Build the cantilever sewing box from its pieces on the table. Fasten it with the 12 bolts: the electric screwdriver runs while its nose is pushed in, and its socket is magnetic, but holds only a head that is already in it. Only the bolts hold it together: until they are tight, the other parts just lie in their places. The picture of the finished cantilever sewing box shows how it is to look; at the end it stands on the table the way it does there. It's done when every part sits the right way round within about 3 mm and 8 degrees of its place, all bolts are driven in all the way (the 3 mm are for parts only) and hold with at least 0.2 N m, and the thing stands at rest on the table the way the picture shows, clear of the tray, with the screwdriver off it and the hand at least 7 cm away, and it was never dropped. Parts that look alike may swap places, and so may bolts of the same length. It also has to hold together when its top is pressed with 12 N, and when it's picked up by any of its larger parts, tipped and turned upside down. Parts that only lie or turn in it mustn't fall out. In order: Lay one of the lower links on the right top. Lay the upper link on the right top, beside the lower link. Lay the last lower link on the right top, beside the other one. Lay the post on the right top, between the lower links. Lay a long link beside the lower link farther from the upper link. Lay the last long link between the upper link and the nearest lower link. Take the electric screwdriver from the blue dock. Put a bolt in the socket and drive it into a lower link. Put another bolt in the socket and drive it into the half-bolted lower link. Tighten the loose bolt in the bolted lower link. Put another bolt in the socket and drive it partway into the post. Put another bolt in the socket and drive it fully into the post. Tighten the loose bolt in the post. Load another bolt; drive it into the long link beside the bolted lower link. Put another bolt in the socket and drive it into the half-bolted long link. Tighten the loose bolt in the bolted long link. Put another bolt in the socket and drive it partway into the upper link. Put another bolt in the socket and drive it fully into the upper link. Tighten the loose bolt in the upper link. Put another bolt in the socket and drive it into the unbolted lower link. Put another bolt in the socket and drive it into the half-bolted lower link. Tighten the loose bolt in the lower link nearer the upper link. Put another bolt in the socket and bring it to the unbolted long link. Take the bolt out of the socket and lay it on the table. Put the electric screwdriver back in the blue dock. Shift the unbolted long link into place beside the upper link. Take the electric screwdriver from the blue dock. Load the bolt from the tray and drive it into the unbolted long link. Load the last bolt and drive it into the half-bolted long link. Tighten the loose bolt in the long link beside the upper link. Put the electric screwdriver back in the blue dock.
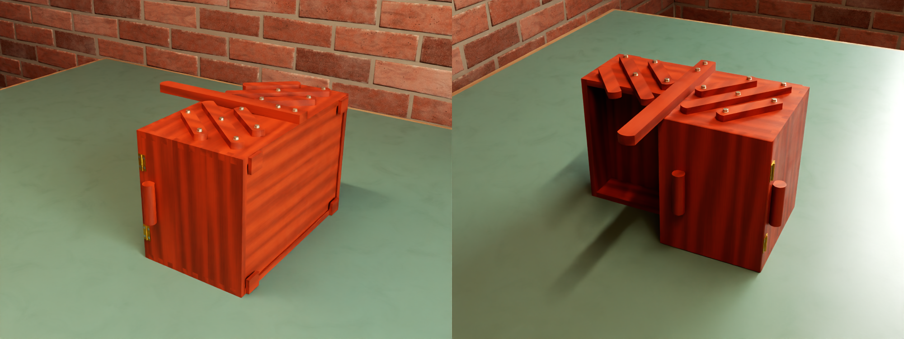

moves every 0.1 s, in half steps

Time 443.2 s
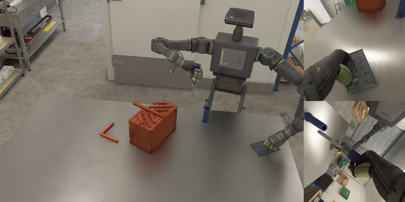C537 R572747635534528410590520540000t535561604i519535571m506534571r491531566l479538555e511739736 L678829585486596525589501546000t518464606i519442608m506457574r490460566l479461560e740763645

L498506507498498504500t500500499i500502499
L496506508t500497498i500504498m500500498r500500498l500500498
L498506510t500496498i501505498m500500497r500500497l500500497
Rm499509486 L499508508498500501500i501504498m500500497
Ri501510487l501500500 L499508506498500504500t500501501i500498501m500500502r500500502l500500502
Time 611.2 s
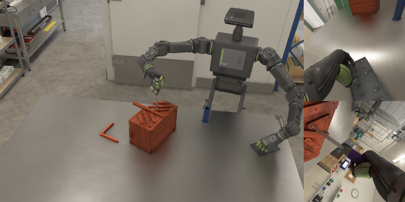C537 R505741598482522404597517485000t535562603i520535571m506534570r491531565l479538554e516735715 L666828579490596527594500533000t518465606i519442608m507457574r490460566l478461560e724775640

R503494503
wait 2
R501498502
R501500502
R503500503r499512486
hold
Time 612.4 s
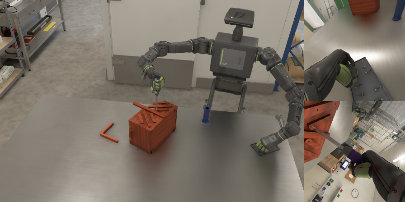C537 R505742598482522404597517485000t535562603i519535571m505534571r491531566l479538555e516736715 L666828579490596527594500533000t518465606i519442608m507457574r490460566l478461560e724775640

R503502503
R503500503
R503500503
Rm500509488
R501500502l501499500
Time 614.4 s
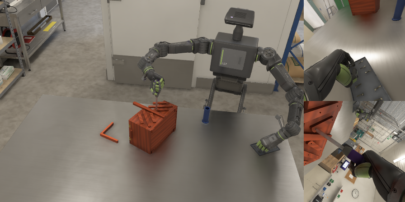C537 R505744598482523404597517485000t535562603i520535571m505534570r491531565l479538554e516737715 L666828579490596527594500533000t518465606i519442608m507457574r490460566l478461560e724775639

R500510500
Rl501501500
hold
R500510500500500500500r499512487
hold
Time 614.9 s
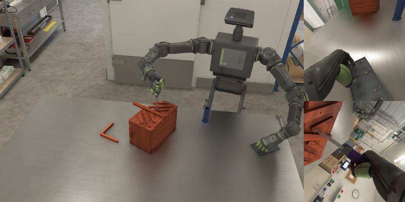C537 R505745597482523405597517486000t535562603i520535571m505534570r491531565l479538554e516737714 L666828579490596527594500533000t518465606i519442608m507457574r490460566l478461560e724775639

R500510503
Rm501509488
Rl501500501
R500510503
Rr498512486
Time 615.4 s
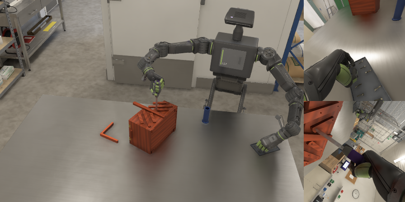C537 R505745597482523404597517486000t535562603i520535571m506534570r491531565l479538555e516737714 L666828579490596527594500533000t518465606i519442608m507457574r490460566l478461560e724775639

hold
R500510503
hold
R500510503m500509488l501500500
hold
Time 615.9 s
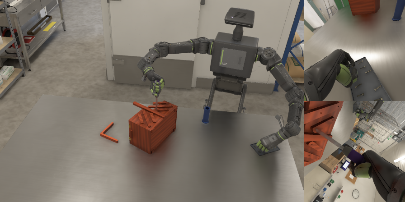C537 R505745597482523404597517486000t535562603i520535571m506534570r490531565l479538555e516737714 L666828579490596527594500533000t518465606i519442608m507457574r490460566l478461560e724775639

R500512503r499512487
hold
Rl501499500
Ri501510487
Rr500512487
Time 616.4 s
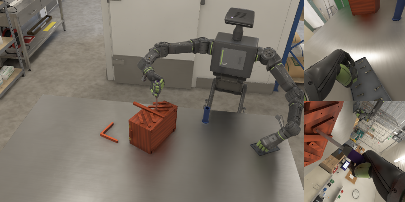C537 R505746597482523404597517486000t535562603i520535571m505534570r491531565l479537555e516737714 L666828579490596527594500533000t518465606i519442608m507457574r490460566l478461560e724775639

hold
hold
hold
R501510502
Rl501501500
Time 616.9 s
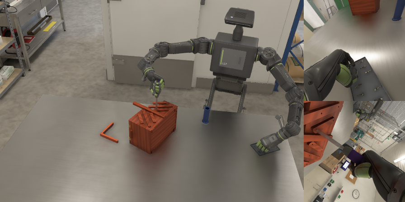C537 R506746597482523405597517486000t535562603i519535571m505534570r491531565l479537555e516737714 L666828579490596527594500533000t518465606i519442608m507457574r490460566l478461560e724775639

hold
Ri502509487e504554489
Le499500498
R497512503
hold
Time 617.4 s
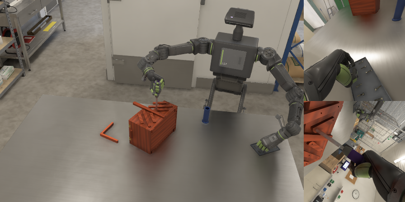C537 R506746597482523405597518486000t535562603i520535571m506534570r491531566l479538555e517742713 L666828579490596527594501533000t518465606i519442608m507457574r490460566l478461560e724774639

hold
R500506503r499512486
R500504503
R500502503m500510489
R501498504498500501500
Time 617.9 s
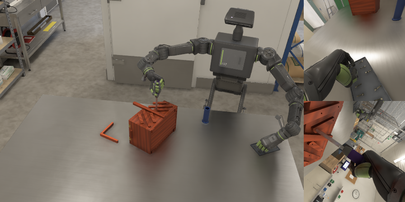C537 R505745598482523405597517486000t535562603i520535571m505534570r491531565l479538555e517742713 L666828579490596527594500533000t518465606i519442608m507457574r490460566l478461560e724775639

R501494504
R501488504
R503478503m500509488
R503464503
R503452503
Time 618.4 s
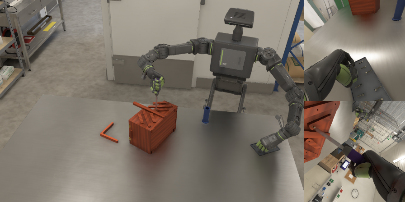C537 R505741598482522404597518485000t535562603i520535571m506534571r491531566l479538555e516740714 L666828579490596527594500533000t518465606i519442608m507457574r490460566l478461560e724775639

R503450503
R504458502
R503470503
R501484502
Rr498512486
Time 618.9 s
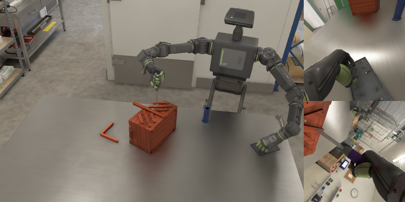C537 R505733598482522404597518485000t535562603i520535571m506534571r491531566l479538555e517736712 L666828579490596527594500533000t518465606i519442608m507457574r490460566l478461560e724775639

R503496503
Rl501500499
hold
hold
Ri502509486
Rl501500500
Rr499512486
hold
hold
hold
hold
hold
Rm500509487
hold
Ri501509486
hold
Rl501501500
hold
hold
Rm500509488r500512486
hold
hold
Rl501500501
hold
hold
Rr499512486
hold
hold
hold
hold
Rr498512486
hold
Ri502509486l501500500
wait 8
Rr499512487
hold
Rl500500499
hold
Rl501500499
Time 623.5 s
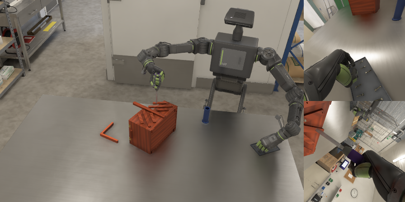C537 R505733598482522404597518485000t535562603i520535571m505534570r491531565l479538554e517736712 L666828579490596527594500533000t518465606i519442608m507457574r490460566l478461560e724775640

hold
hold
Rl501500500
hold
hold
Rr500512486
hold
hold
hold
Ri501509487r499512486l501500501
hold
hold
hold
hold
hold
Rr498512486
hold
hold
hold
hold
Rl501501500
hold
hold
Rr499512486
hold
Ri502509487m500510489
hold
hold
Rm500509488l501500499
hold
Ri502509486
hold
Rl501500500
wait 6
Ri501509486
Rr500512486
Rl501500501
hold
Rr499512486
hold
Rl501500500
hold
hold
Rm500509487
hold
hold
hold
Ri502509486
Rr498512486
hold
hold
hold
hold
Rm500509488
hold
hold
Rr499512486
Rl501501500
hold
hold
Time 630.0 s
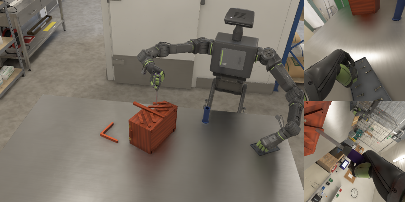C537 R505733598482522404597518485000t535562603i520535571m505534570r491531565l479537555e517736712 L666828579490596527594500533000t518465606i519442608m507457574r490460566l478461560e724775640

hold
hold
hold
Ri501509486
hold
hold
Rl501500500
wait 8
Ri502509486l501499500
hold
Rr500512486
L501500504
L501502504t500499500
L499502506500502503500
Rl501501500 L498504507t500499499i500502499l501500499
Rr499512486 L499506508498502501500t500497498i500504498m500500497r500500497l501500498
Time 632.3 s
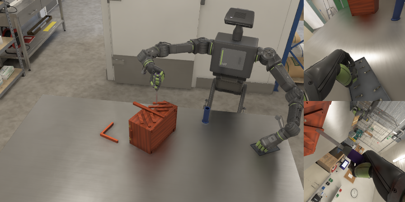C537 R505733598482522404597518485000t535562603i520535571m506534570r491531565l479538554e517736712 L666829580489596527595501532000t518464606i519443608m507457574r490460566l479461560e724775640

L501506507498502501500i501505498l501500497
L501506507498502504500t501497499i501504498m500500497r500500497
L499506508t500498500m500500497r500500497l501500497
L499506508t500501502i499497502m500500502r500500502l500500502
Rr498512486 L501506507500500503500r500500502
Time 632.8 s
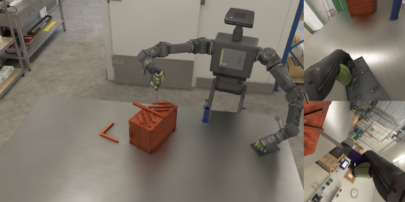C537 R505733598482522404597518485000t535562603i520535571m506534570r491531565l479538554e517736712 L665832582488596527595504531000t518461606i519445607m507457571r490460563l479461557e725777641

L501508504500502503500m500500502
L500508503m499500502r500500502
L500506503t500501500
L501504502
L501504502
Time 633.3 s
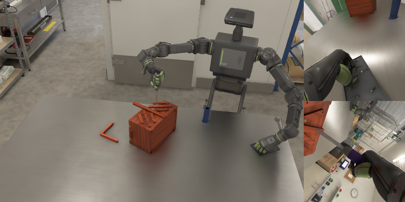C537 R505733598482522404597518485000t535562603i520535571m505534570r491531565l479538554e517736712 L665834582487595527595505530000t518463606i518443608m506457574r490460566l479461559e725778641

hold
L503502503
L501498502
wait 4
Rr499512486
hold
hold
hold
Ri501509486 Lt499500501
L503496503
hold
L502498506500498500500
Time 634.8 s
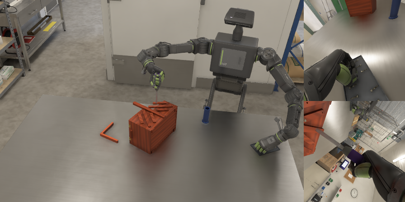C537 R505733598482522404597518485000t535562603i519535571m505534570r491531565l479538554e517736712 L665834582487595527595504530000t517463607i518443608m506457574r490460566l479461559e725778642

L501498507
L499498508t501500500
L498498507
L498498507t501500499
L498498507
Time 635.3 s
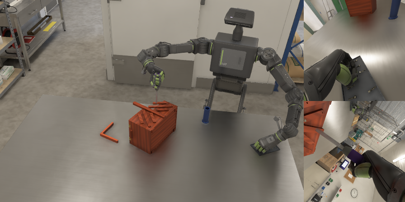C537 R505733598482522404597518485000t535562603i519535571m505534570r491531565l479538554e517736712 L665834584487595527595504531000t518463607i518443608m506457574r490460566l479461559e726779642

L501498507
L501498507
L501498507
L501498507
hold
